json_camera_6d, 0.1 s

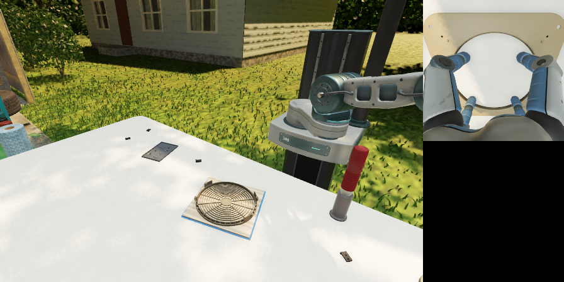R 559 359 399, 0 89 46, -84 25 -47, 130, tips 0 -74 158, 74 0 158, 0 74 158, -74 0 157. Base. Camera 523, 0 -88 -47
{"arm": {"position": [0.559, 0.359, 0.399], "rotation": [0.536, 0.392, -0.748, -0.844, 0.249, -0.474], "gripper": 0.130, "thumb": [0.000, -0.074, 0.158], "index": [0.074, 0.000, 0.158], "middle": [0.000, 0.074, 0.158], "ring": [-0.074, 0.000, 0.157]}, "base": [0.000, 0.000, 0.000]}

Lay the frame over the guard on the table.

{"arm": {"position": [0.559, 0.359, 0.399], "rotation": [0.536, 0.393, -0.748, -0.844, 0.248, -0.475], "gripper": 0.151, "thumb": [0.000, -0.092, 0.157], "index": [0.090, 0.000, 0.158], "middle": [0.000, 0.090, 0.158], "ring": [-0.090, 0.000, 0.157]}, "base": [0.000, 0.000, 0.000]}
